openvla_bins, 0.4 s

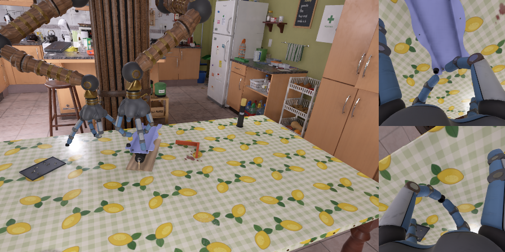R -490 51 1232, -6 91 42, 67 34 -66, 13, tips 0 -16 163, 132 0 168, 0 17 163, -132 0 168. L -241 43 1045, -6 91 41, 91 -12 40, 28, tips 0 23 163, 146 0 158, 0 -24 163, -146 0 158. Base. Camera 1394, 6 -91 -42

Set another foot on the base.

179 108 86 128 128 128 0 128 128 128 128 128 128 128 128 128 128 128 128 183 104 168 128 121 125 36 128 128 128 128 128 128 128 128 128 128 128 128 128 128 128
